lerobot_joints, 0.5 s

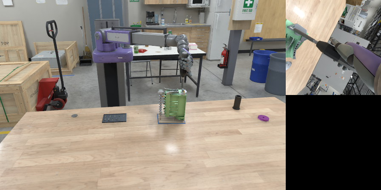R joints -42 92 281 -56 -56 -15, 808 447 330, 58 -69 -43, 70 69 -17, 0, tips 66 96 79, 21 46 90, 5 37 84, -11 33 79, -28 41 75. Torso joints 679. Base. Camera 1829 171 659, -91 7 -42, 8 100 -1
{"j1.pos": -41.6, "j2.pos": 92.3, "j3.pos": 280.7, "j4.pos": -56.2, "j5.pos": -56.3, "j6.pos": -14.5, "grip.pos": 0, "thumb_x.pos": 65.7, "thumb_y.pos": 95.8, "thumb_z.pos": 79.0, "index_x.pos": 21.4, "index_y.pos": 45.8, "index_z.pos": 89.7, "middle_x.pos": 5.0, "middle_y.pos": 37.0, "middle_z.pos": 84.4, "ring_x.pos": -10.8, "ring_y.pos": 33.4, "ring_z.pos": 79.2, "little_x.pos": -28.3, "little_y.pos": 41.4, "little_z.pos": 75.2, "t1.pos": 678.7, "forward.pos": 0.0, "left.pos": 0.0, "turn_left.pos": 0.0}

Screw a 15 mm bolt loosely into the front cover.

{"j1.pos": -41.5, "j2.pos": 92.2, "j3.pos": 281.4, "j4.pos": -56.3, "j5.pos": -56.2, "j6.pos": -14.4, "grip.pos": 0, "thumb_x.pos": 64.4, "thumb_y.pos": 95.3, "thumb_z.pos": 80.1, "index_x.pos": 21.5, "index_y.pos": 43.8, "index_z.pos": 85.6, "middle_x.pos": 5.0, "middle_y.pos": 36.2, "middle_z.pos": 79.0, "ring_x.pos": -10.8, "ring_y.pos": 33.5, "ring_z.pos": 75.9, "little_x.pos": -28.3, "little_y.pos": 41.1, "little_z.pos": 74.1, "t1.pos": 678.8, "forward.pos": -0.2, "left.pos": -0.2, "turn_left.pos": 0.0}
